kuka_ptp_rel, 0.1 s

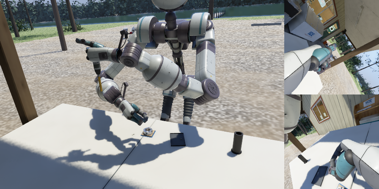R joints 54 40 -46 107 83 -42 31, 629 26 134, -33 77 -55, 92 39 -1, 0, tips 25 50 133, 28 66 135, 9 55 87. L joints 77 12 -40 96 97 -50 58, 666 -240 511, -58 -82 1, -81 58 8, 0, tips 84 -118 98, 32 -44 78, 7 -44 75. Torso joints 470. Base. Camera 1448 436 675, -81 -43 -39, -43 90 -8

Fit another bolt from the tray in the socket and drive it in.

R: PTP_REL {A1 -0.69, A2 -0.54, A3 2.25, A4 -2.90, A5 7.57, A6 -2.95, A7 -5.85}
